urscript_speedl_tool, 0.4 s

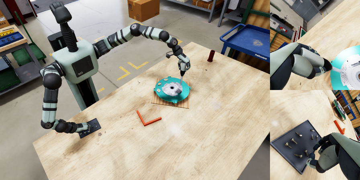R -396 958 561, -1 100 0, 84 0 54, 4, tips 15 27 90, 15 52 92, 6 36 63, -8 34 55. L 286 765 916, 0 100 -7, -89 3 45, 27, tips 14 -19 105, 21 -58 105, 6 -59 105, -8 -36 47. Base. Camera 983, -5 72 69, 100 7 0

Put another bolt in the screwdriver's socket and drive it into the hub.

speedl(in_tool([0.000, 0.000, 0.000, 0.00, 0.00, 0.00]), a=5) # right
rq_move(244) # right
set_thumb([0.000, 0.000, 0.000]) # right
set_index([0.000, 0.000, 0.000]) # right
set_middle([0.000, 0.000, 0.000]) # right
set_ring([0.000, 0.000, 0.000]) # right
speedl(in_tool([0.000, 0.000, 0.000, 0.00, 0.00, 0.00]), a=5) # left
rq_move(218) # left
set_thumb([0.000, 0.000, 0.000]) # left
set_index([0.000, 0.000, 0.000]) # left
set_middle([0.000, 0.000, 0.000]) # left
set_ring([0.000, 0.000, 0.000]) # left
set_base([0.000, 0.000, 0.000])
